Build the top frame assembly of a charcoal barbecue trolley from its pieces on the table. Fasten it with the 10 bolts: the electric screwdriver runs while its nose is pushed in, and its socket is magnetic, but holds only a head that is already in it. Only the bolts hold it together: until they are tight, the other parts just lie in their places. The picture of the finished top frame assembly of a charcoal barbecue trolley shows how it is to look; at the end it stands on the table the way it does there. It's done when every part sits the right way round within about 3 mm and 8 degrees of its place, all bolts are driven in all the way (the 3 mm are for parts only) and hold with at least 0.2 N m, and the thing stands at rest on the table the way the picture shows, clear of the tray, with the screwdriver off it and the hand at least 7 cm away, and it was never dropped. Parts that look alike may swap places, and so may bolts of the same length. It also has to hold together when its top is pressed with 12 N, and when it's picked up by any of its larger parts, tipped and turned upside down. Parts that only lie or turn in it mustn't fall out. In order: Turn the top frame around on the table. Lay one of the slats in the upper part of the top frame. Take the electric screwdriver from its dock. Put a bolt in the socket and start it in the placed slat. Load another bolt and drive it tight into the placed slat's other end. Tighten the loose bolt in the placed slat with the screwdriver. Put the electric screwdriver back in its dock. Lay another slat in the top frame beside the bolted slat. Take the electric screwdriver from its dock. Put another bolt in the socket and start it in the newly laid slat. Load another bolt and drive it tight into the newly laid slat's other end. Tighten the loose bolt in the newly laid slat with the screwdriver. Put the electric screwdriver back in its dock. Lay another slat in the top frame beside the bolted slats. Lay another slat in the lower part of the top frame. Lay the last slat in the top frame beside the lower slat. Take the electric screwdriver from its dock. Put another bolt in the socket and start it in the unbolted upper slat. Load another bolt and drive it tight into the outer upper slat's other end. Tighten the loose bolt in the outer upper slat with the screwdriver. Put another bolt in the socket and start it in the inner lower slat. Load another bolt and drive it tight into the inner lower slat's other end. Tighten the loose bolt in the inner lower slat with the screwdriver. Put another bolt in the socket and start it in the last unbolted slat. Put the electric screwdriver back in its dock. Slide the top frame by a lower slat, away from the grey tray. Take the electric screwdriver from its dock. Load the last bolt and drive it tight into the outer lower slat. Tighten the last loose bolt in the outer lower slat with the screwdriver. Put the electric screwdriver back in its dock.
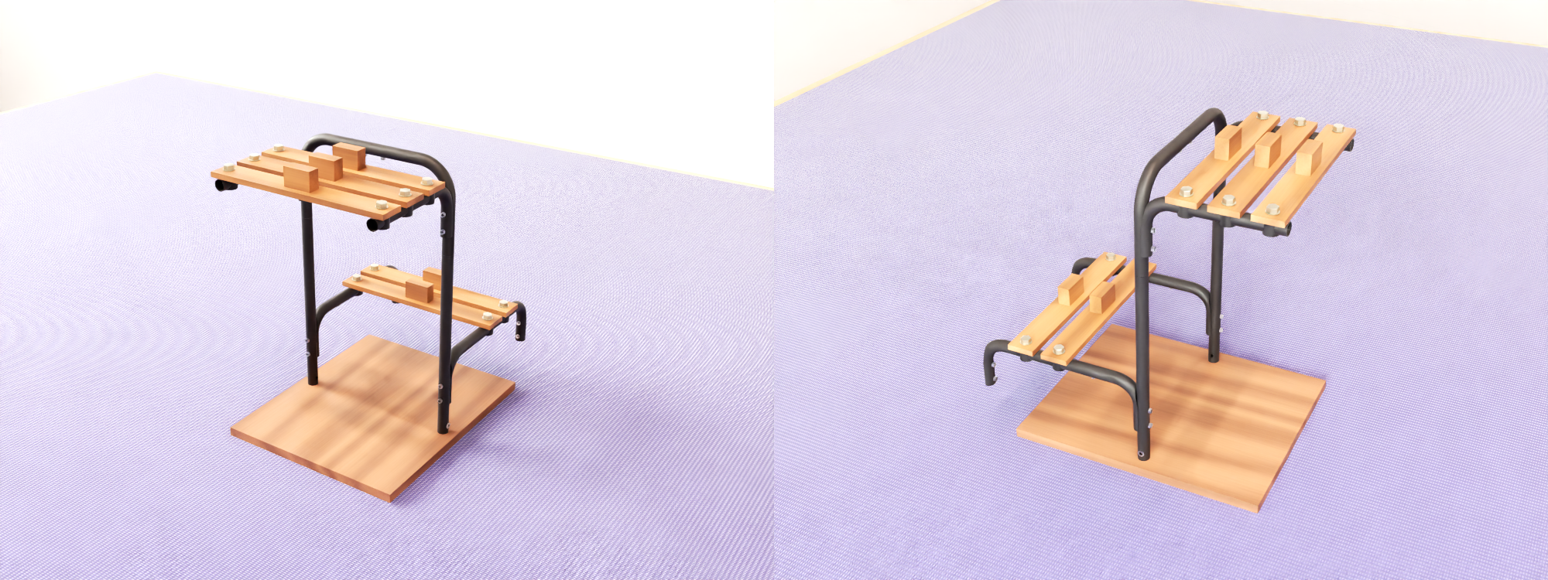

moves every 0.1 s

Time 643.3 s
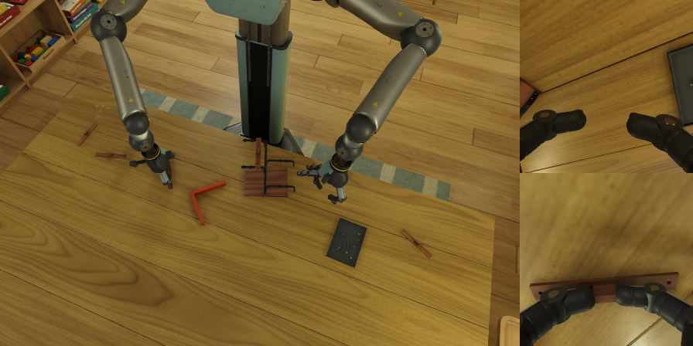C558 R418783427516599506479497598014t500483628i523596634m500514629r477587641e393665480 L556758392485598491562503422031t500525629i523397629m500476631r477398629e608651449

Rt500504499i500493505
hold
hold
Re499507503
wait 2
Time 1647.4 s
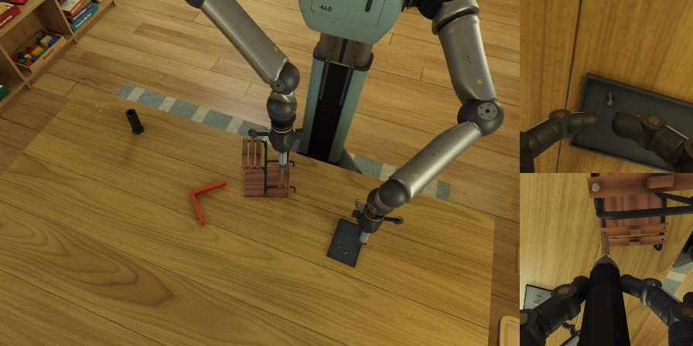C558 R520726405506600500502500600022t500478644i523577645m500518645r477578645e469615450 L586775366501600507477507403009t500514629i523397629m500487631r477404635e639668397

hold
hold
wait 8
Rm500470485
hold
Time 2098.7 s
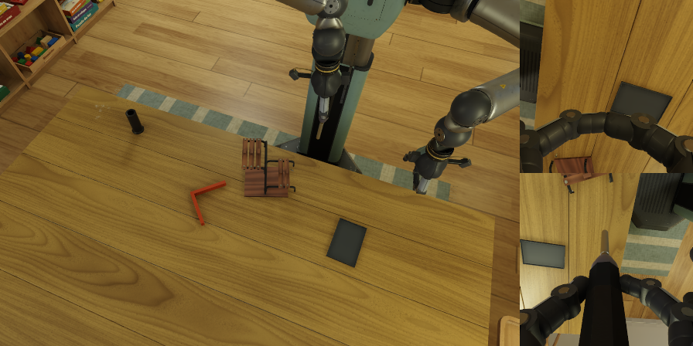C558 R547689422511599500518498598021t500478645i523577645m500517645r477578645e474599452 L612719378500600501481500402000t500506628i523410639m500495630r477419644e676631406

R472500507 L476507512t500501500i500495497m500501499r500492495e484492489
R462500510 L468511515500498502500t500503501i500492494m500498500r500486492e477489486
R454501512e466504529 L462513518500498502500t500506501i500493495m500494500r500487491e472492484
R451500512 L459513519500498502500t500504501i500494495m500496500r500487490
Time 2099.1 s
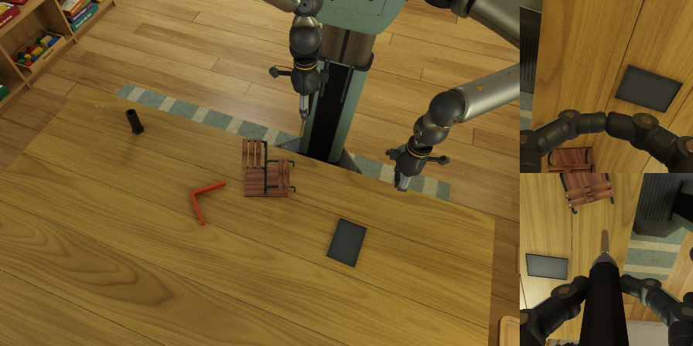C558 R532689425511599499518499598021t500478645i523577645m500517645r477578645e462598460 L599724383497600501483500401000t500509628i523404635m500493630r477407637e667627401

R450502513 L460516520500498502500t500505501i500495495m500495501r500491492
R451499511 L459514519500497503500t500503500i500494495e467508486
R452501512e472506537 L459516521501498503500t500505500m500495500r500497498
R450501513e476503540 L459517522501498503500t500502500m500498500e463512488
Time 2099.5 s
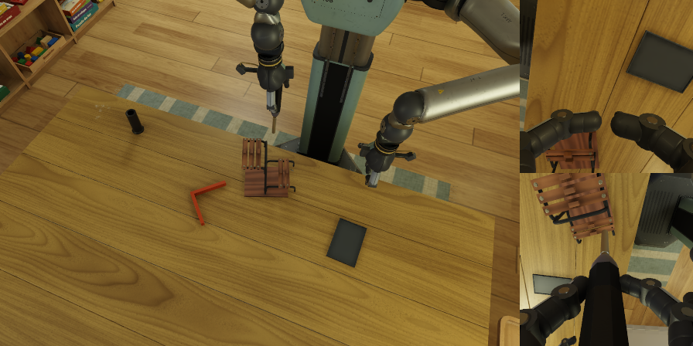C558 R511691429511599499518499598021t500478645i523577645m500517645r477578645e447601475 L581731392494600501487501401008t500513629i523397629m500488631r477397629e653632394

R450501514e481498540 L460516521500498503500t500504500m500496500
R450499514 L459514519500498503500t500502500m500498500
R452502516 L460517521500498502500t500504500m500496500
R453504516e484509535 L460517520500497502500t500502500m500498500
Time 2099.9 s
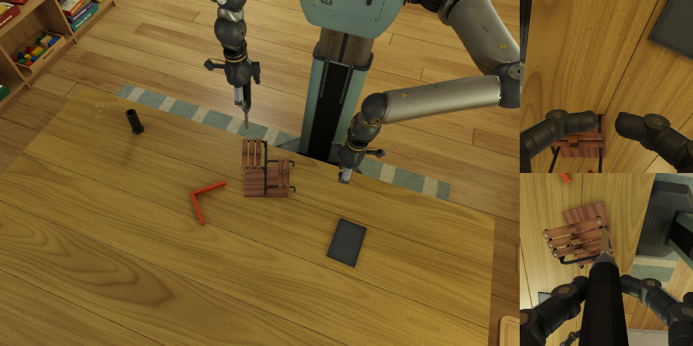C558 R489692435511599499518499598021t500478645i523577645m500517645r477578645e438603493 L564738400491600501490501401014t500516629i523397629m500484631r477397629e637637390

R452506517 L459517520501497503500t500504500m500496500
R453507518 L460515520501498503500t500502500m500499500
R457508518 L461514519500498503500t500505500m500496500
R458508517 L461515519500498503500t500502501m500498500e462514504
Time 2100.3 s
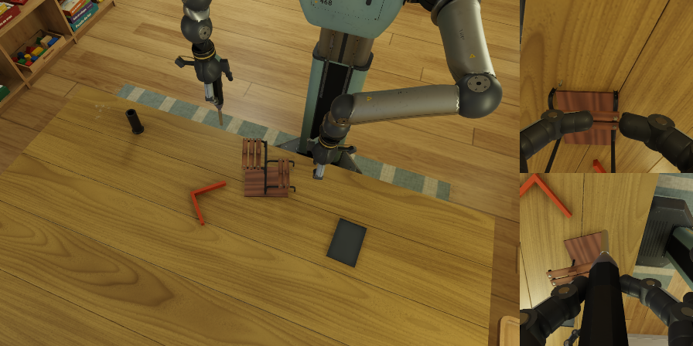C558 R468696442512599499518499598021t500478645i523577645m500517645r477578645e432609509 L545746408487599502494501400021t500520628i523397629m500481631r477397629e620645391

R457508517e495511526 L461516520500498503500t500505501m500496500
R456509517 L462516518500498503500t500502500m500499500
R456509516 L465516516501498503500t500504500m500497500
R457510518 L470516514t500502500m500499500
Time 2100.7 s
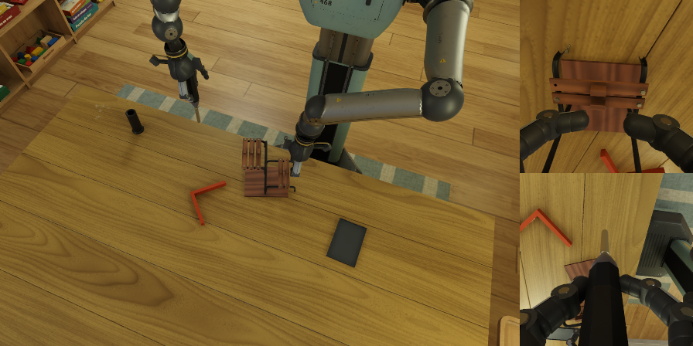C558 R448700449512599499518499598021t500478645i523577645m500517645r477578645e430615521 L528753416484599503497502400027t500523629i523397629m500478631r477397629e604652394

R458508517 L478515509500499501500t500503500m500498500
R458509518 L487513506
R457510519e500507512 L493509502
R458510519 L498504501m500499500
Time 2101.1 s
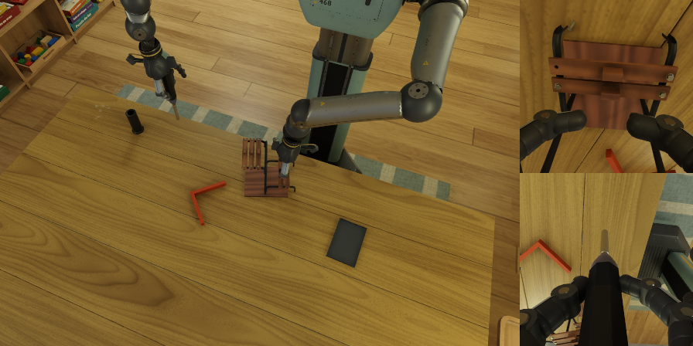C558 R429705457512599499518499598021t500478645i523577645m500517645r477578645e429620528 L521759418483599503497502400031t500525629i523397629m500477631r477397629e597656397

R457508520 L501501501500500501500
R458507522 L501500500
R458507524m500471485
R460507523
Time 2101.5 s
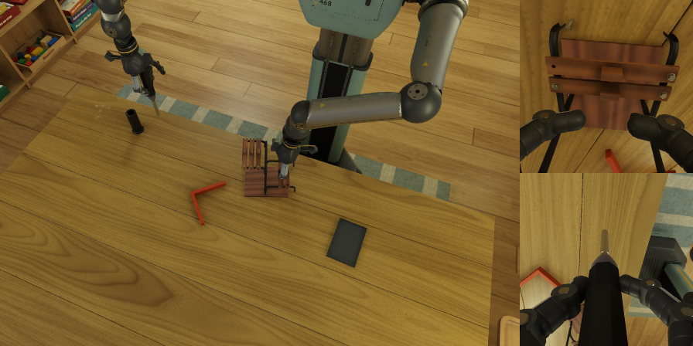C558 R410710466512599499518499598021t500478645i523577645m500517645r477578645e429623532 L520760418483598503498502400032t500526629i523397629m500476631r477397629e597657397

R459508523e499499496
R458509524
R458509524
R460509524
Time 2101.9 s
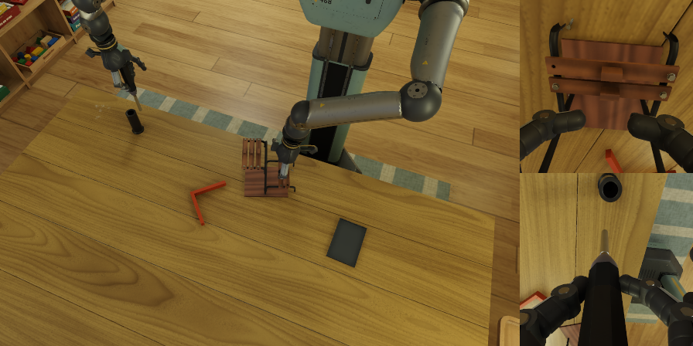C558 R391715476512599499518499598021t500478645i523577645m500517645r477578645e429624531 L520760418483598503497502400032t500526629i523397629m500476631r477397629e597656398

R465506521
R471505517
R481502511
R491500507
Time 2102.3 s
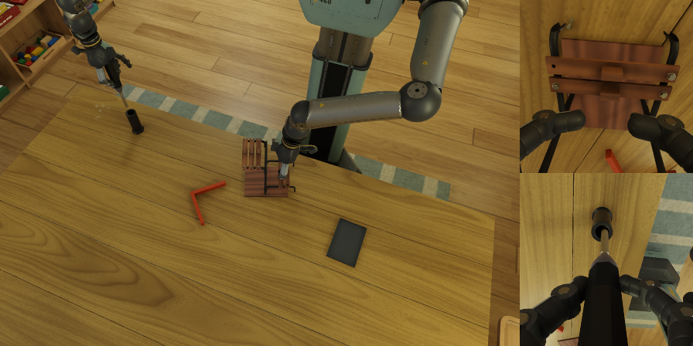C558 R377718483512599499518499598021t500478645i523577645m500517645r477578645e428624524 L520760418483598503497502400032t500526629i523397629m500476631r477397629e597656398

R498498504
R501498502500500501500
hold
hold
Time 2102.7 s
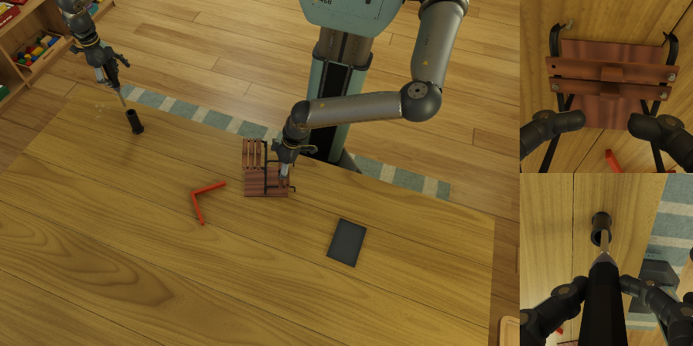C558 R376718484511599499518499598021t500478645i523577645m500517645r477578645e428625523 L520760418483598503497502400032t500526629i523397629m500476631r477397629e597656398

L501499501
hold
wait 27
R503499501
R503501500
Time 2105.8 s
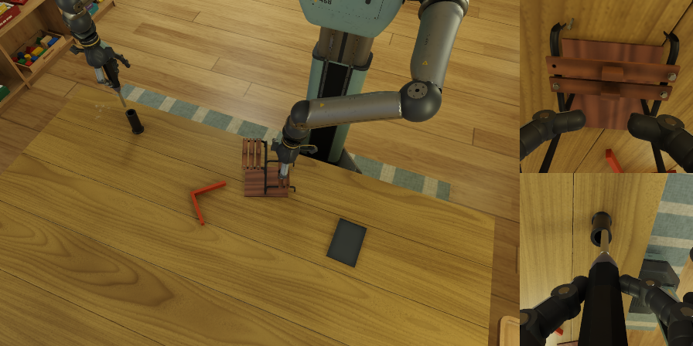C558 R376719484511599499518499598021t500478645i523577645m500517645r477578645e428625524 L520760419483598503497502400032t500526629i523397629m500476631r477397629e597656398

R505503499499500499500
R507505498
R507510498499500499500e500510497
R506515498 Le498501500
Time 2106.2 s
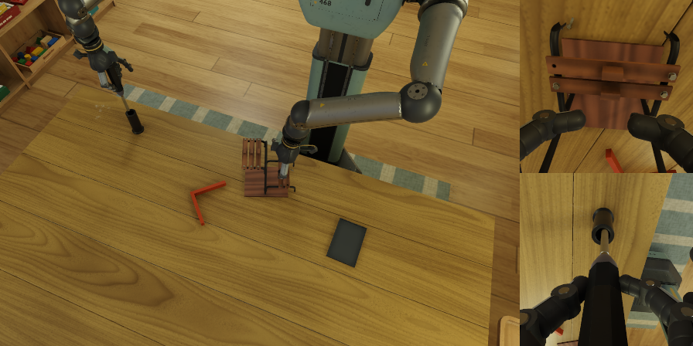C558 R378723483512599498518500598021t500478645i523577645m500517645r477578645e428627524 L520760419482598503498502400032t500526629i523397629m500476631r477397629e597657397

R505519499499500499500e499511493
R505522498
R504527501t500521491
R502525500e500516489
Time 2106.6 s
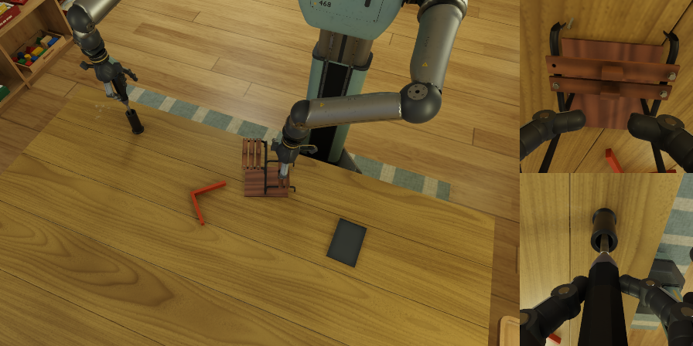C558 R379734482513599497518500598021t500478645i523577645m500517645r477578645e428631522 L520759418482598503497502400032t500526629i523397629m500476631r477397629e597657397

R501524501
R501520501
R501513500
R502507501
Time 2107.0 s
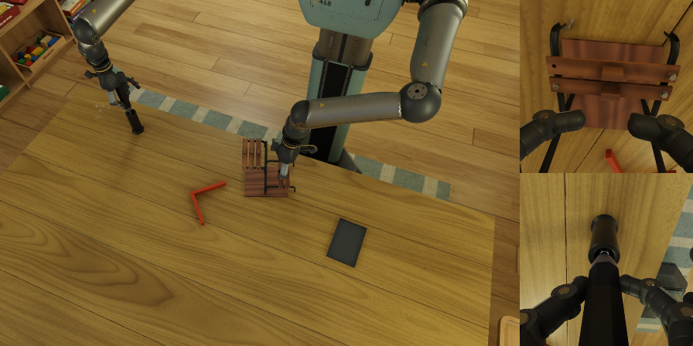C558 R379743482513599497518500598021t500478644i523577645m500517645r477578645e428637518 L520760419483598503497502400032t500526629i523397629m500476631r477397629e597656397

R502502501
R502499501
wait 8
Rm500472486
hold
hold
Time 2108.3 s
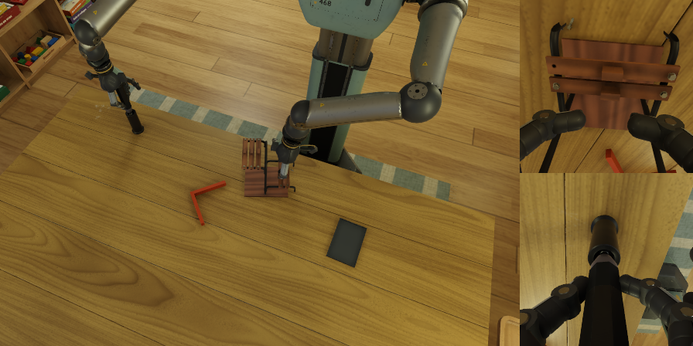C558 R379744482513599497518500598021t500478644i523577645m500517645r477578645e428637518 L520760418483598503497502400032t500526629i523397629m500476631r477397629e597656397

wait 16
R503499500
R503500500
R503502500
R503503500
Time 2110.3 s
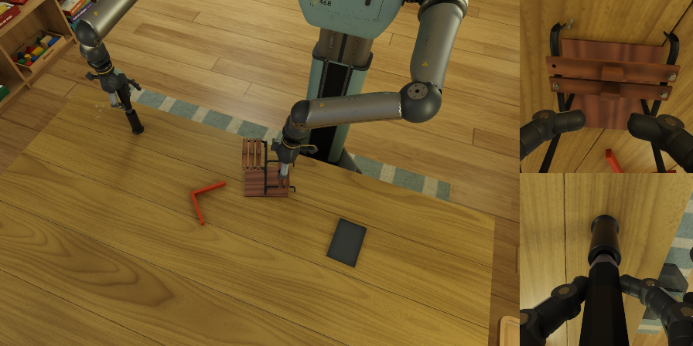C558 R379745482513599497518500598021t500478644i523577645m500517645r477578645e428638518 L520759419483598503497502400032t500526629i523397629m500476631r477397629e597656397

R504503501
R503502501
R502501501
hold
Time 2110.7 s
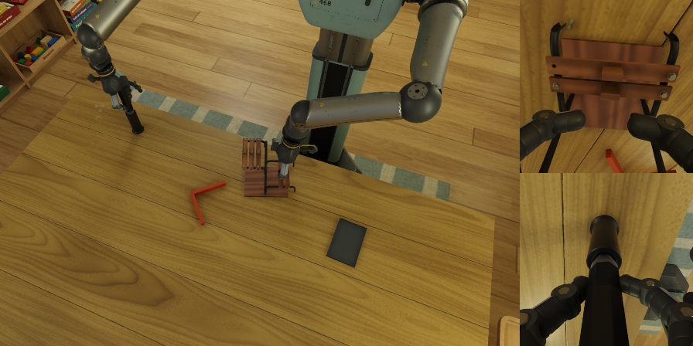C558 R380747482513599497518500598021t500478644i523577645m500517645r477578645e428639518 L520759419483598503497502400032t500526629i523397629m500476631r477397629e597656397

R502498501
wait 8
R502498501
hold
R502499501
hold
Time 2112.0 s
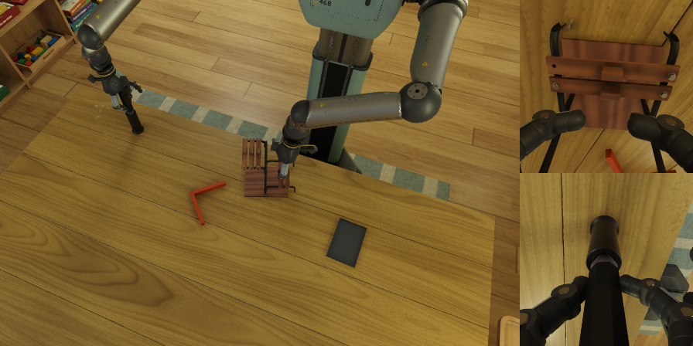C558 R380747482513599497518500598021t500478644i523577645m500517645r477578645e428639518 L520759419483598503497502400032t500526629i523397629m500476631r477397629e597656397

hold
R502499501
hold
hold
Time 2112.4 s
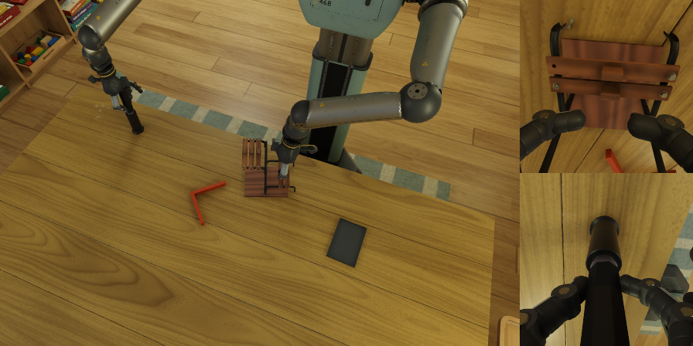C558 R380748482513599497518500598021t500479644i523577645m500517645r477578645e428639517 L520760418483598503497502400032t500526629i523397629m500476631r477397629e597656397

R502498501
hold
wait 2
Re501509496
hold
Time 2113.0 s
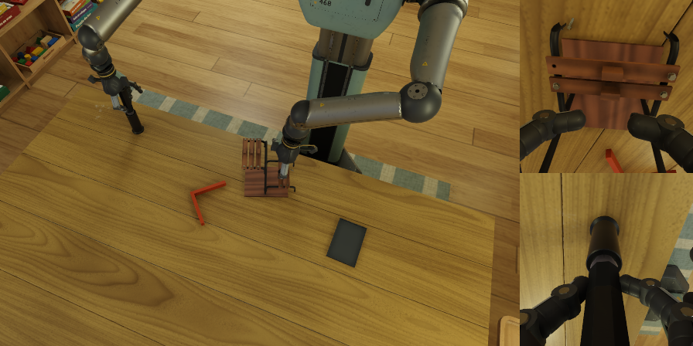C558 R380748481513599497518501598021t500479644i523577645m500517645r477578645e429640518 L520759418483598503497502400032t500526629i523397629m500476631r477397629e597656397

hold
hold
hold
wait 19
R502498501500500501500
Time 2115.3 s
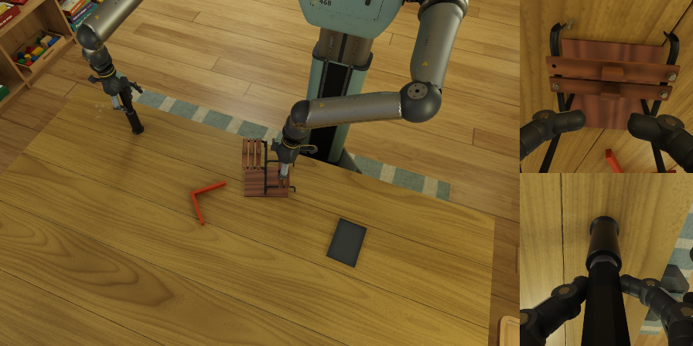C558 R380748482513599497518500598021t500479644i523577645m500517645r477578645e429641518 L520760418483598503497502400032t500526629i523397629m500476631r477397629e597656397

R502498500500500502500
hold
R502497500500500502500t500519492m500473487
R502498500t500509497m500486495
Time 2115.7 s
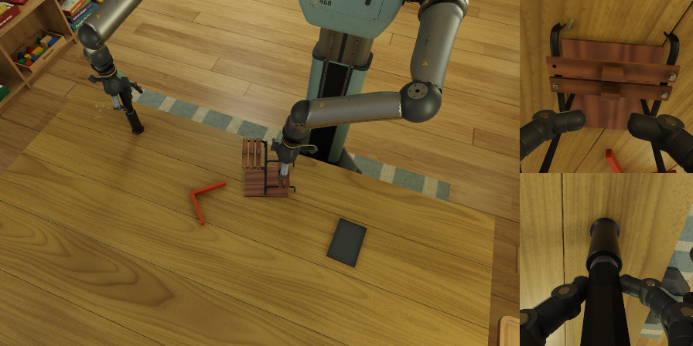C558 R380748482511599497518501598021t500479644i523577645m500517645r477578645e429640520 L520759419483598503497502400032t500526629i523397629m500476631r477397629e597656397

R502498500500500502500t500499500m500499500
R502498501501500502500m500501500
R502498501501500502500m500499500
R502498500500500502500m500499500
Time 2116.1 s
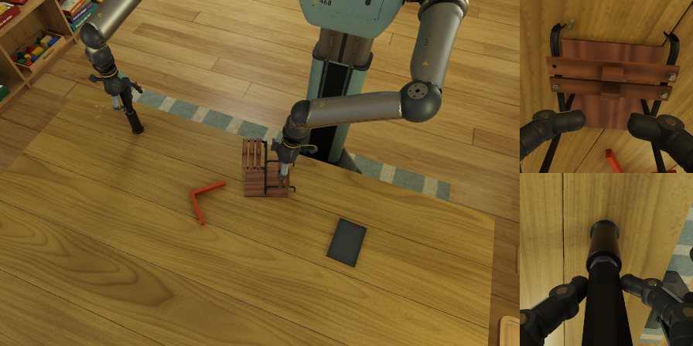C558 R380748482508600498518500598025t500477645i523577645m500519646r477578645e428640521 L520759419483598503497502400032t500526629i523397629m500476631r477397629e597656397

R501498501500500502500
R502493501500500502500t500497500m500502499
R502486501500500502500t500495500i500510495m500504500r500509495
R502475501500500502500m500504500
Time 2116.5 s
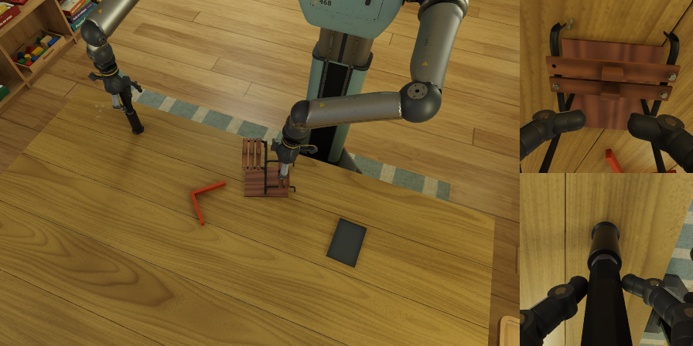C558 R380745482505600498518501598029t500475645i523579644m500521645r477579644e428638524 L520760419483598503497502400032t500526629i523397629m500476631r477397629e597656397

R502465500501500502500t500498500i500512493r500512494
R501456500501500502500t500497500i500513492m500505501r500510494
R500452501500500502500i500513491m500503501r500511493
R498453501500500502500t500496500i500509493m500505500r500510492
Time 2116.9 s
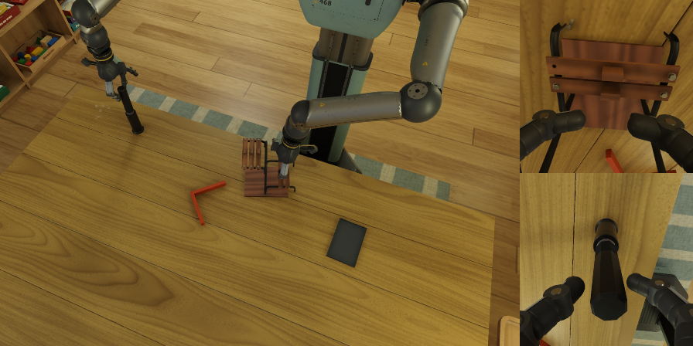C558 R379728481502600499518501598037t500471645i523596635m500526646r477593636e429633531 L520760418483598503497502400032t500526629i523397629m500476631r477397629e597656397

R497460501i500506495m500503500r500508494
R497469500501500501500t500497500i500504497m500504500r500506496
R499480500t500494500i500503498m500506500
R501489501t500491500m500509500r500501499
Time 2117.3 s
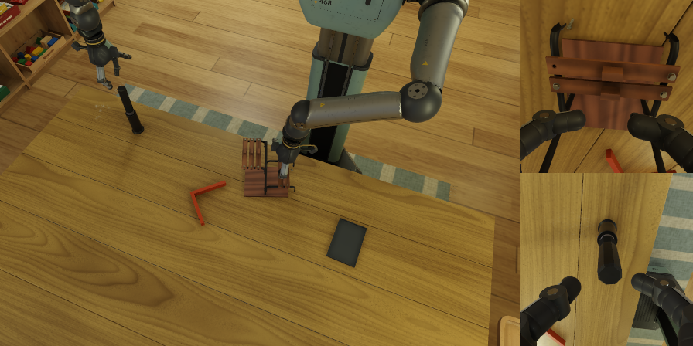C558 R378715481500600499518501598046t500467645i523603629m500531646r477602629e429630532 L520760418483598503497502400032t500526629i523397629m500476631r477397629e597656397

Rt500489500m500511500
Rt500491500m500510500r500502498
R501499501t500494500m500506500
hold
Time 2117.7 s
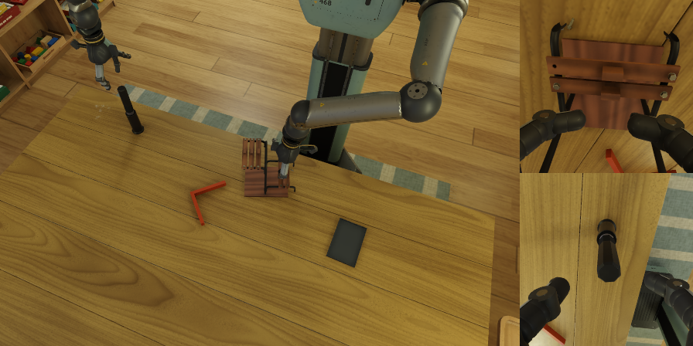C558 R378714482500600499518501598067t500457645i523603629m500542646r477601631e429630532 L520759419483598503497502400032t500526629i523397629m500476631r477397629e597656397

Rt500498500
hold
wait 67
L502500500
L502503500
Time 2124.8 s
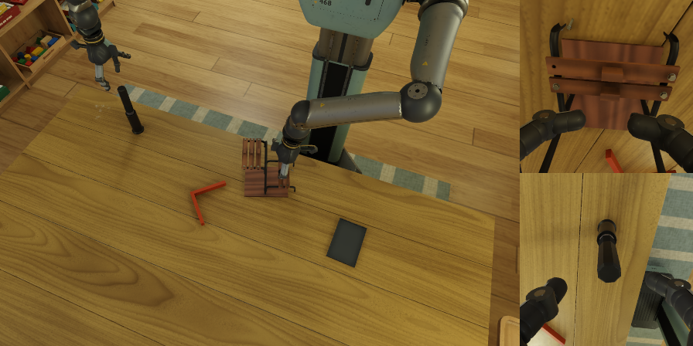C558 R377714482500600499518501598069t500456645i523603629m500542646r477601631e429630532 L520760418483598503497502400032t500526629i523397629m500476631r477397629e597656397

L502506500t500499501m500501500
L502510499
L503512499t500499500m500502499
L503512501t500497499i500502502m500505498r500502502
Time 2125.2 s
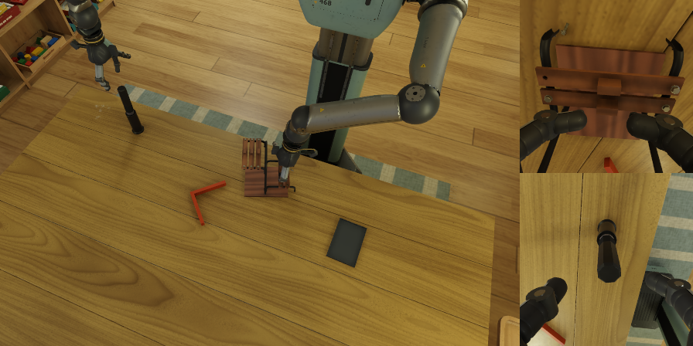C558 R377714482500600499518501598069t500456645i523603629m500542646r477601631e429630532 L521764418483598503497502400030t500525629i523397629m500477630r477397629e597659398

L502510501t500496499i500506505m500506498r500506505
L501507501t500499500i500500499m500499501r500500499
L501503501i500498498r500498498
Lm500497501
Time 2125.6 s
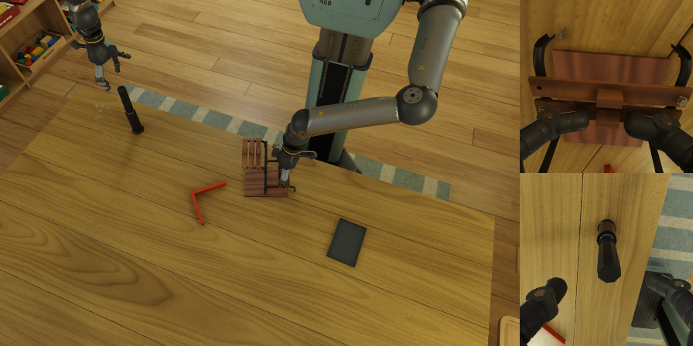C558 R377714482500600499518501598069t500456645i523603629m500542646r477601631e429630532 L521767418483598503497502400027t500523629i523398630m500478631r477399630e597661399

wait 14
L501500500
Lt500499500
Lm500501500
Lm500501500
hold
Lt500497499i500503502m500504498r500503502
Lt500495498i500506505m500507497r500506505
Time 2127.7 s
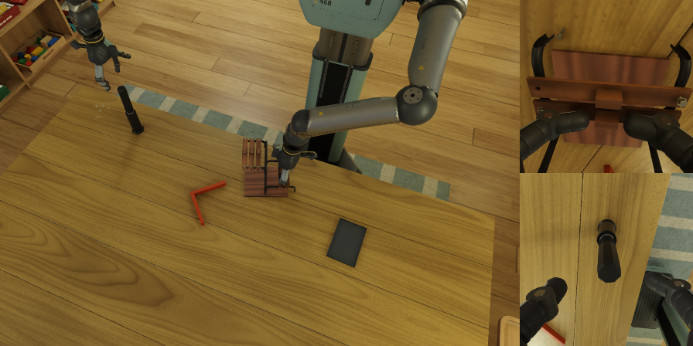C558 R377714482500600499518501598069t500456645i523603629m500542646r477601631e429630532 L521768418483598503497502400025t500522629i523398630m500480630r477398630e597661399

Lt500494497i500506505m500509496r500506505
Lt500494498i500506505m500508497r500506505
Li500506505r500506505
Lt500496499i500507505m500505498r500507505
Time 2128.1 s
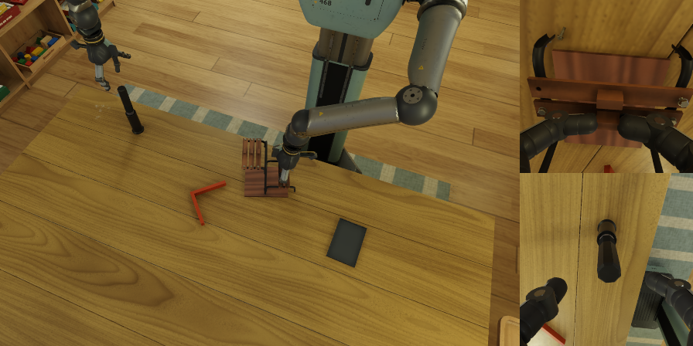C558 R377714482500600499518501598069t500456645i523603629m500542646r477601631e429630532 L521768418483598503497502400014t500518627i523405636m500486628r477406636e597661399

Lt500495499i500507504m500506498r500507504
L501500500i500507504m500507498r500507504
Lt500495499i500507504r500507504
Li500507504m500508497r500507504
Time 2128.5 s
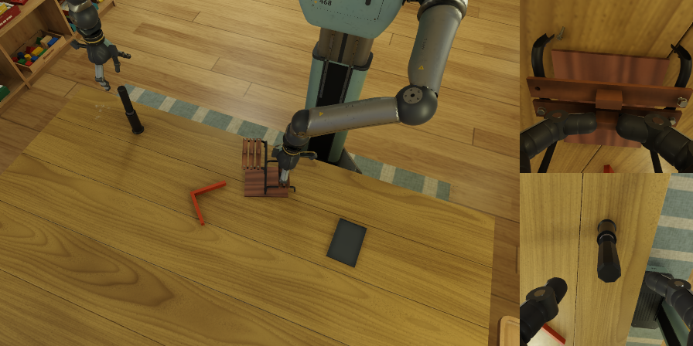C558 R377714482500600499518501598069t500456645i523603629m500542646r477601631e429630532 L521768418482598503497502400013t500516627i523414641m500486628r477414641e597661399

Lt500495498i500507504r500507504
Li500506503
L501499501r500503501
hold
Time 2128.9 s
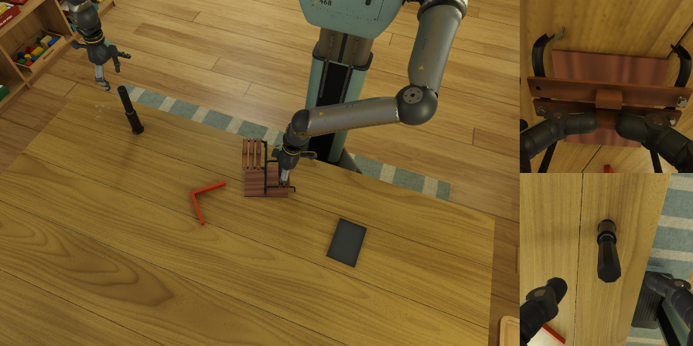C558 R377714482500600499518500598069t500456645i523603629m500542646r477601631e429630532 L521767418483598503497502400013t500516628i523422645m500486629r477422645e597661399

Lr500501500
Lr500501500
hold
hold
Le512528508
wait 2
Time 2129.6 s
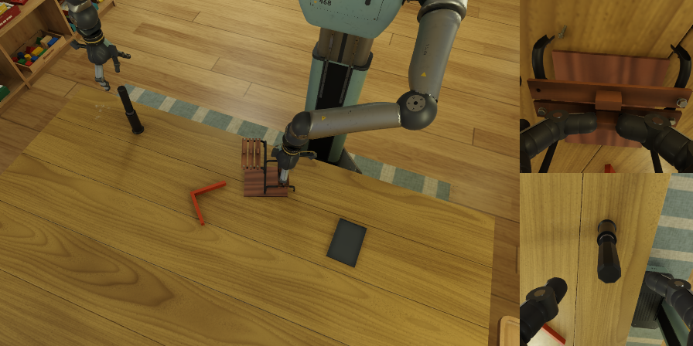C558 R377714482500600499518501598069t500456645i523603629m500542646r477601631e429630532 L521767418482598503498503400013t500516628i523422645m500486629r477423645e600668401

hold
Lm500509496
Lt500495498
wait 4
L501500500
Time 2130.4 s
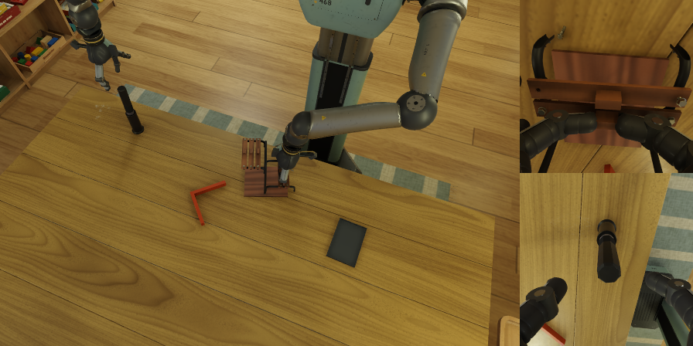C558 R377714482500600499518501598069t500456645i523603629m500542646r477601631e429630532 L521767418483598503497502400013t500516628i523422645m500486629r477423645e600668401

L499500500
L497499500
L495499500
L494499501
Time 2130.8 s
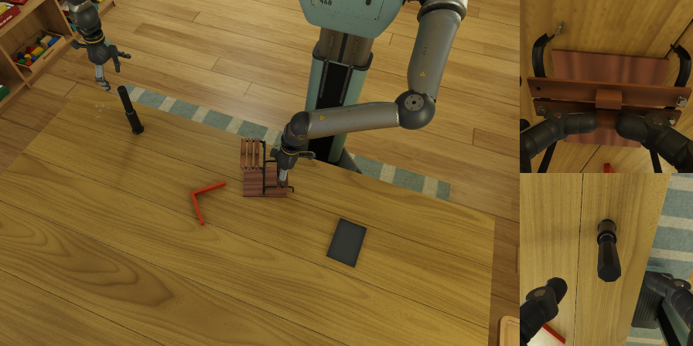C558 R378714482500600499518501598069t500456645i523603629m500542646r477601631e429630532 L519767418483598503498502400013t500516628i523422645m500486629r477423645e599668401

L494499501
L494500501
L494500501
L494499501
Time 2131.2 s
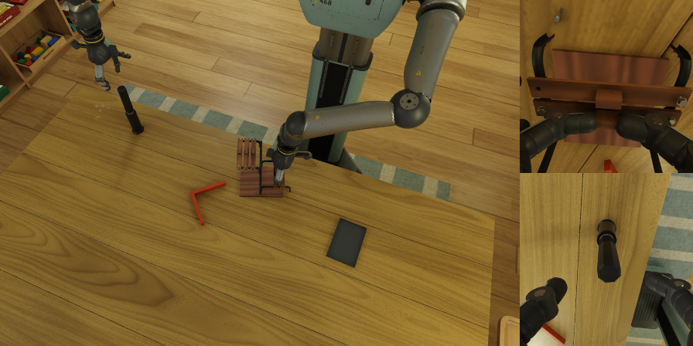C558 R378714482500600499518501598069t500456645i523603629m500542646r477601631e429630532 L516767418483598503497502400013t500516628i523422645m500486629r477423645e596668402

L494499501
L494499500
L494499501
L495499501
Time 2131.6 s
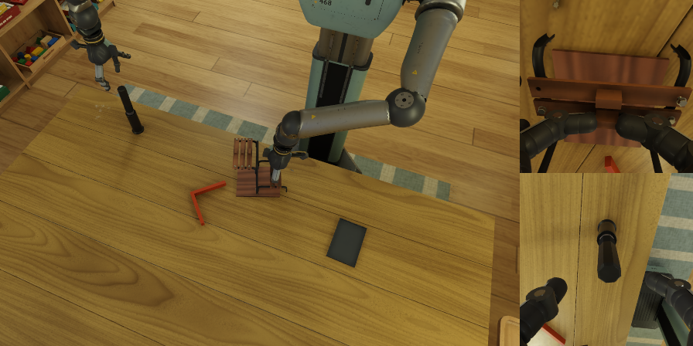C558 R377714482500600499518501598069t500456645i523603629m500542646r477601631e429630532 L513767418483598503497502400013t500516628i523422645m500486629r477423645e594668403

L495499501
L495499501
L495499501
L496499501
